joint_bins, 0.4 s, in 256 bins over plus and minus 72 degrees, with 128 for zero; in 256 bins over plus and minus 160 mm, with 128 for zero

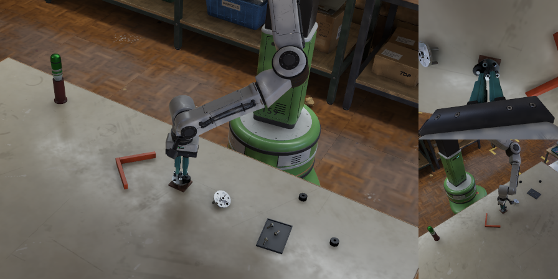R joints -37 59 113 82 -60 -67 108, 732 -103 55, 0 0 -100, 25 -97 0, 12. Torso joints 588. Base. Camera 2071 450 1349, -73 -26 -63, -37 93 5

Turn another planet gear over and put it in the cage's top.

128 129 128 129 128 127 128 32 128 128 128 128
